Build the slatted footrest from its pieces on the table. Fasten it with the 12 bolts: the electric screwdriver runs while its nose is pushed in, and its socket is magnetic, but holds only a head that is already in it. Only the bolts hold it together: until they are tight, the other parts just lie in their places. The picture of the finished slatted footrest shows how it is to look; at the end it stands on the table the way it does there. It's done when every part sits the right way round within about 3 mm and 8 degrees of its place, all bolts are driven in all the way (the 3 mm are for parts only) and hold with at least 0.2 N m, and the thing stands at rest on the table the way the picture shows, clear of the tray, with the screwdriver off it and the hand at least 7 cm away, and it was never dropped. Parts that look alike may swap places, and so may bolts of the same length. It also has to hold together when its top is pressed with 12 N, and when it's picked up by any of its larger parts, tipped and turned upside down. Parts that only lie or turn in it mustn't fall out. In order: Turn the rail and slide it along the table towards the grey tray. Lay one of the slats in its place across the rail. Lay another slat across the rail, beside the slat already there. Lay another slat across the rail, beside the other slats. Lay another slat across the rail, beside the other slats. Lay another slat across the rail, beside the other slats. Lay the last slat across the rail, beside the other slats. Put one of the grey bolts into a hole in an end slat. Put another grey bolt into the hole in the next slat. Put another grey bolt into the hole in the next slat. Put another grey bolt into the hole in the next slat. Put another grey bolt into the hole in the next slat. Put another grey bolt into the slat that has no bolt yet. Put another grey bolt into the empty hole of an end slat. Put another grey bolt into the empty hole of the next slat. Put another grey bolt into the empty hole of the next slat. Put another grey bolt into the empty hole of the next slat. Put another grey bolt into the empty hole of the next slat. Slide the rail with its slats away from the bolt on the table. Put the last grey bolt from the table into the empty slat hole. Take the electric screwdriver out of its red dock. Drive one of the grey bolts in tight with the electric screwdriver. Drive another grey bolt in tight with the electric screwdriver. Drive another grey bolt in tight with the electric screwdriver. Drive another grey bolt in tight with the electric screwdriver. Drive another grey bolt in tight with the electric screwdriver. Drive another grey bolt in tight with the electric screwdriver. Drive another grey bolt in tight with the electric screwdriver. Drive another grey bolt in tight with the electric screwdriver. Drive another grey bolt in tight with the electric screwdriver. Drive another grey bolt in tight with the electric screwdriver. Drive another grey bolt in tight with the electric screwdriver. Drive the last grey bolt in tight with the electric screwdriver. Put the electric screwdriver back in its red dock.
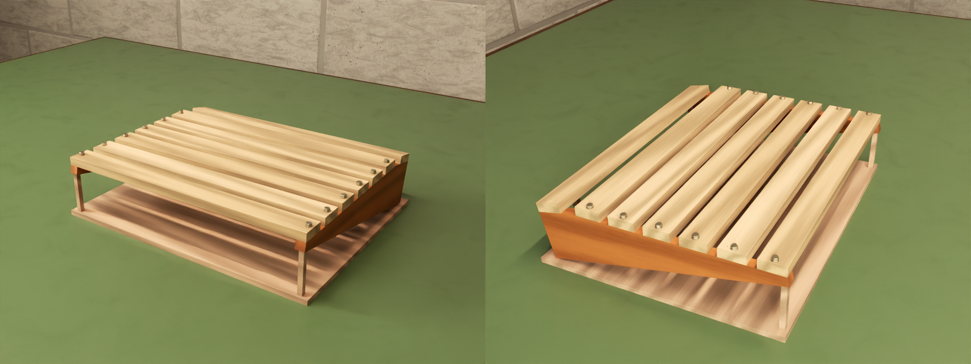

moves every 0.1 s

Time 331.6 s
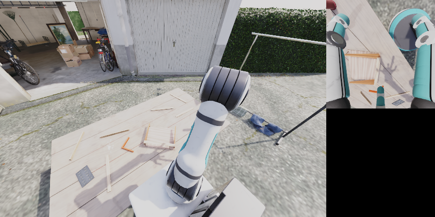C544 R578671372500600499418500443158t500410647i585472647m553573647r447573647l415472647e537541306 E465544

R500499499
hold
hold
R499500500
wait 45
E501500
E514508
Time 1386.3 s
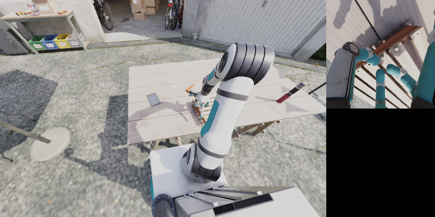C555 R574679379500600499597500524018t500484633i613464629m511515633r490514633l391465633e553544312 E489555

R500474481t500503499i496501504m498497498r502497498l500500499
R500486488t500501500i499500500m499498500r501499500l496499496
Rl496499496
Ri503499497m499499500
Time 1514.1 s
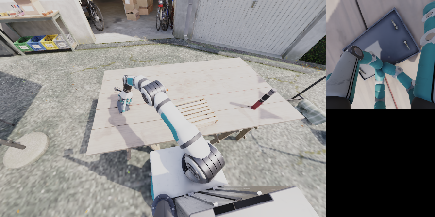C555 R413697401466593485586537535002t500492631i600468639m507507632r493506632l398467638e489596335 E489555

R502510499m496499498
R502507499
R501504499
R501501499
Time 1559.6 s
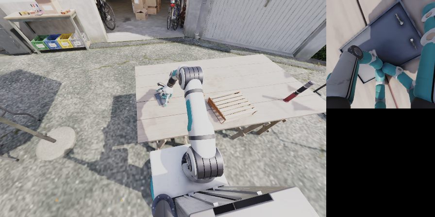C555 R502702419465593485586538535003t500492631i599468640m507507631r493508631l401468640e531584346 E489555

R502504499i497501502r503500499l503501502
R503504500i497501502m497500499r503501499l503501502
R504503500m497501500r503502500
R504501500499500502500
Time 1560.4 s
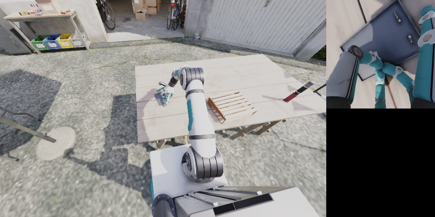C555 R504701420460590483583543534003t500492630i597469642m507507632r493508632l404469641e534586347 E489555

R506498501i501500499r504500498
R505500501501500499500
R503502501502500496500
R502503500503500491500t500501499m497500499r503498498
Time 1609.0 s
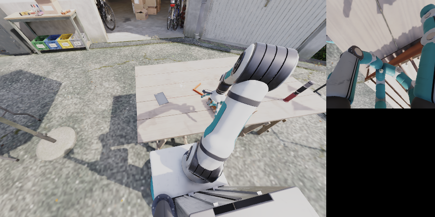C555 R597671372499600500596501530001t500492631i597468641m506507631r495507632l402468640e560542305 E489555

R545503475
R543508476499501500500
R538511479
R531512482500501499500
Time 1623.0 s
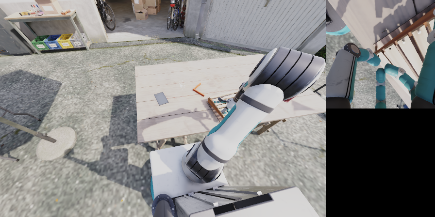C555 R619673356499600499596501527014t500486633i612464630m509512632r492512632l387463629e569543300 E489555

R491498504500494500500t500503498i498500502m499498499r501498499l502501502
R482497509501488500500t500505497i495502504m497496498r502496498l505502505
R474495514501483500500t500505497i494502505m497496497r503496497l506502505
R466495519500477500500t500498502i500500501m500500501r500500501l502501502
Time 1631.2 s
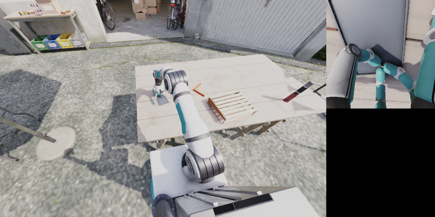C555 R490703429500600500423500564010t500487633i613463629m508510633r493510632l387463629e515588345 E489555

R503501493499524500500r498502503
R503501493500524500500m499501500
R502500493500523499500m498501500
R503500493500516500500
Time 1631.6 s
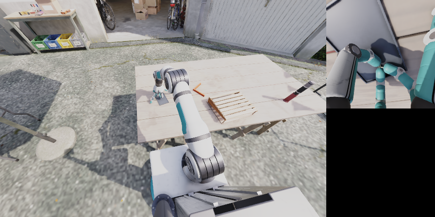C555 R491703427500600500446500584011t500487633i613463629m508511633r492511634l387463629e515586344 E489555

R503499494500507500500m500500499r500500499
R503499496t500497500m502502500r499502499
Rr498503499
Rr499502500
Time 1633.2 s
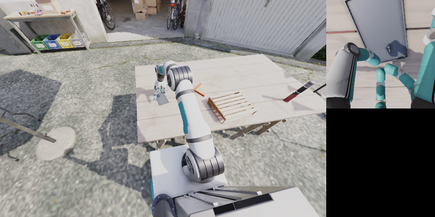C555 R495692430501600500433501574014t500485633i613463629m509512633r491512633l387463629e518581343 E489555

hold
R501499499
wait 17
R501499499
R499503497500505501500t500497500m501502500r498502500
R496510494500512501500
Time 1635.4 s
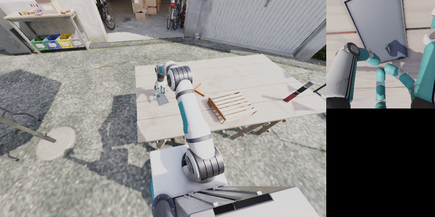C555 R495693430500600500435500576015t500485633i613463629m509512633r491512633l387463629e518581343 E489555

R492517492500518500500r499502500
R490521492500521500500
R492518494500516500500
R497512496500508500500
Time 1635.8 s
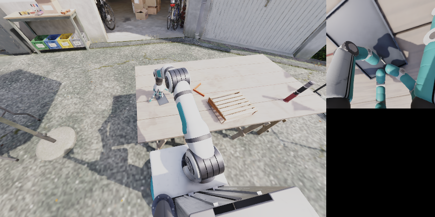C555 R491701427500600499457501590019t500482633i613463629m510514633r490514633l387463629e516584343 E489555

R500505499
hold
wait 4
R501499499
R501501499
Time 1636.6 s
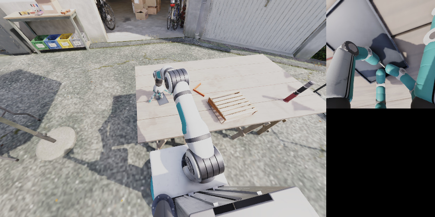C555 R491703427500600500458500591019t500482633i613463629m510514633r490514633l387463629e516585344 E489555

R501503499
R501504499
R501503499
hold
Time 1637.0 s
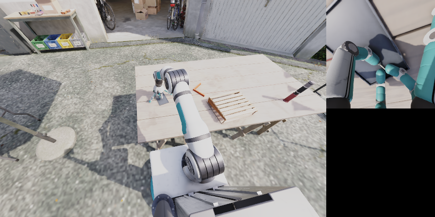C555 R491704427500600500458500591019t500482632i613463629m510514632r490514632l387463629e515586344 E489555

Rt500502500m499498500r501498500
R502502499t500505500m497496500r503496500
hold
Rt500501499i499500501m499499499r501499499l501500501
R501502498t500503498i497501503m498498498r502497498l505501504
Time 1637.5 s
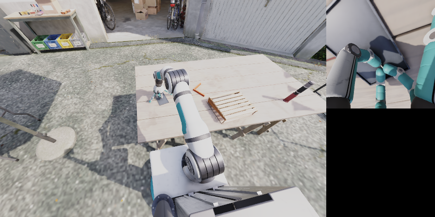C555 R491704427500600500458500591010t500487632i613463629m508510632r493511632l387463629e516586344 E489555

Rt500503498i494502505m498497498l506502505
Ri494502505m498498500l506502505
Rt500501500r501499500l506502505
Ri495502504l505502504
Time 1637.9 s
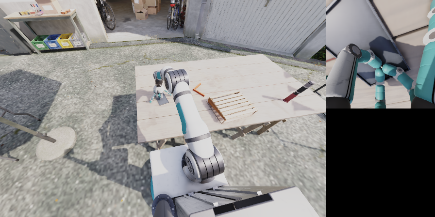C555 R491704427500600500458500591006t500489631i607465634m507509631r493508631l394465634e515586344 E489555

Ri494502504r502500500l506502504
Rl506502504
R502498499t500502499i495502504
R502494499i495502504
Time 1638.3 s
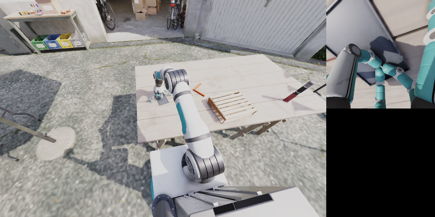C555 R491704427500600500458501591006t500489631i604466636m507509631r493509631l397466636e516586344 E489555

R501489499m498499499r503499499
R501486498t500501500
R501486498m497499498
R501487499
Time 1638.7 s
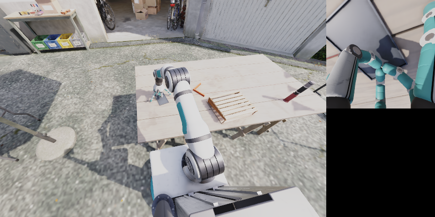C555 R491699426500600500458500591006t500490631i600467639m507509632r493509632l400467639e516583343 E489555

R501489499i499500500
R501489499500497500500r503499498
R501488498501490498500
R500488497501482496500m496499498
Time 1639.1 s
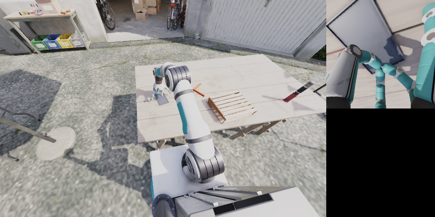C555 R491695426501600500453500588006t500490631i599468639m507509632r493509632l400467639e516580341 E489555

R498492494501472493500
R498496492500464490500r504499498
R498498492500459488500
R498499492498458488500
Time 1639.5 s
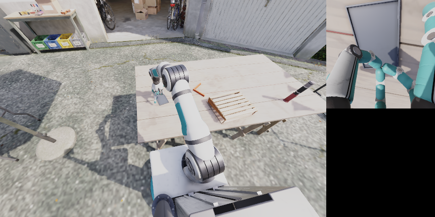C555 R491693424514599504417509555006t500490631i599468639m507508632r493509632l400467639e512577339 E489555

R498500491496458487500
R498500492495458487500t500500501
R499500493494459487500
R499501493494463487500m495499498
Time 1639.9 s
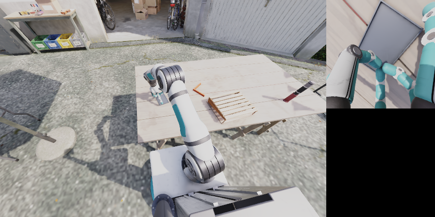C555 R490693421528596510404528496006t500490632i599468639m507508632r493509632l400467639e508577337 E489555

R499504495495472489500
R499507496496481492500
R501510497498490496500
R501512498r505499497
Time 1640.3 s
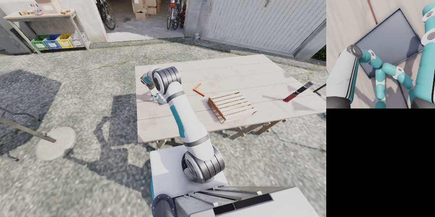C555 R490696420535593514414538465006t500490632i599468639m507508632r493509632l400467639e504578336 E489555

R501512499
R501510499
R500507499
R500504499
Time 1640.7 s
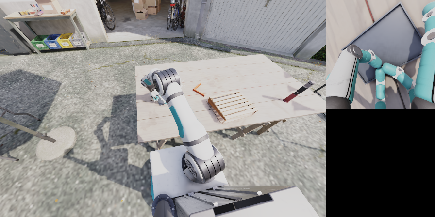C555 R490700419535593514414538465006t500490632i599468639m507508632r493509632l400467639e504581337 E489555

hold
R501500500
hold
hold
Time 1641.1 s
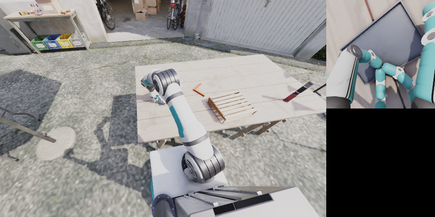C555 R490701420535593514414538465006t500490632i599468639m507508632r493509632l400467639e504582338 E489555

hold
Rr505499498
hold
hold
R501499499
hold
Rr505499497
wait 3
R501500499m495500498r504500498l501500501
R500501498i499501501l502501501
R500503498i498501502l503501502
R501504498i497501502l503501502
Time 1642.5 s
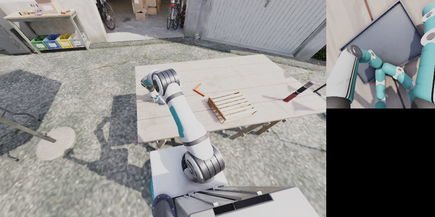C555 R489702419535593514414538465005t500490632i599468640m507508632r493508632l402468640e503582338 E489555

R500504498i496501502m496501498l503501502
R499504497m496501499
R497503496500500499500
R498500496501500497500r504502500
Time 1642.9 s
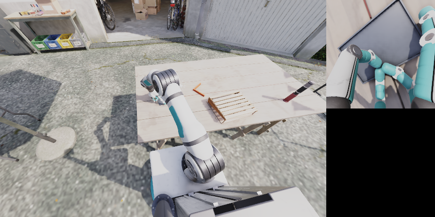C555 R488702419535593514414538465005t500489632i595469642m507507631r493507631l404469642e503582338 E489555

R499497497501500495500i501500500
R497496497502500495500m497502500l499500500
R496495497502500496500
R495497497501500497500i501500499l499500499
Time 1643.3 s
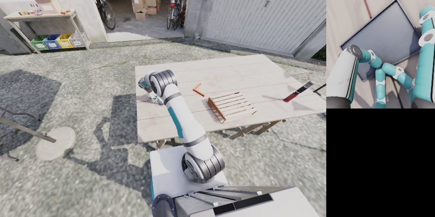C555 R487701418541590516417544466006t500489632i596469642m507509632r493509632l403469642e500582336 E489555

R497499498500500499500t500500499
R500502498499500503500t500501499m498499499r501498499
R501503499497500507500
R501502499495500512500
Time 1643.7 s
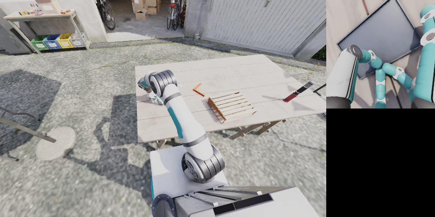C555 R486702418538591514415540465006t500490631i597469641m507509632r493509632l404469641e501582337 E489555

R500501499494500514500
R500502499494500514500r502500499
R499502499495500513500
R500501499496500510500
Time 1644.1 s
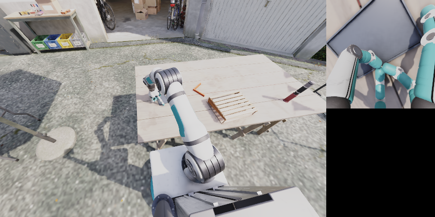C555 R485703417519598507409520463005t500490631i597469641m507508632r493508632l403469641e506580338 E489555

R501500499498500506500
R502497500499500503500r502501500
R502493500
R502487500
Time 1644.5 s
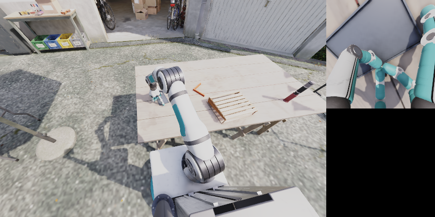C555 R485702417513599505408514462005t500490631i597469641m507508632r493508632l403469641e508579338 E489555

R502483499499500503500r502500499l499500500
R502482500496500510500
R502485500495500512500
R502491501497500508500
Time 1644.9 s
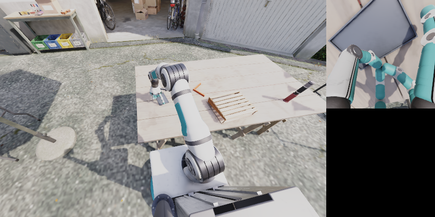C555 R485696417503600500407503462005t500490631i597469641m507508632r493508632l402469641e512575338 E489555

hold
R501499499
hold
hold
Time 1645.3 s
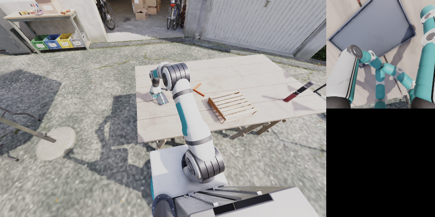C555 R485695417500600500408500462005t500490631i597469641m507508632r493508632l402469641e513575338 E489555

hold
hold
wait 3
R502499500501500497500
R503499500502500494500
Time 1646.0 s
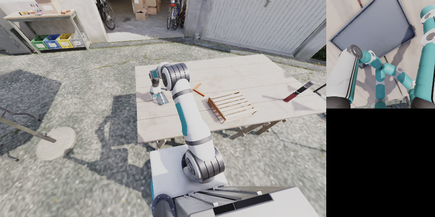C555 R485695417503600500408503462005t500490631i597469641m507508632r493508632l402469641e513575338 E489555

R504500501505500489500
R506500501507500484500
R506502501508500482500
R506503502507500483500
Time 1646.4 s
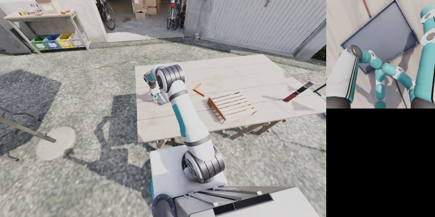C555 R488696418525596509411527464005t500490631i597469641m507508632r493508632l402469641e508576336 E489555

R505506501506500487500
R504508500504500492500m498499499r502499499
R503509499502500496500
R501509500
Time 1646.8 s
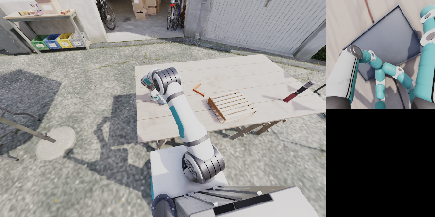C555 R490699419535593513414538465005t500490631i597469641m507508632r493508632l402469641e504580337 E489555

R500507500
R501505499
hold
R501500499
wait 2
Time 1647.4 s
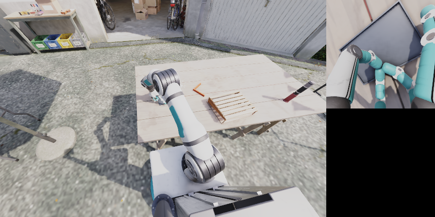C555 R490702419535593514414538465005t500490631i597469641m507508632r493508632l402469641e504581337 E489555

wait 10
R501501499
R500503499
R500504500
R501505500
R499504499t500501499r502502500
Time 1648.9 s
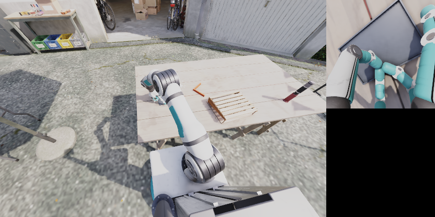C555 R489702419535593514414537465003t500490631i597469641m507506631r494506631l402469641e503582338 E489555

R498504498r501502501
R497501498501500498500m497502501
R498498498501500496500r502503501
R498497498502500495500
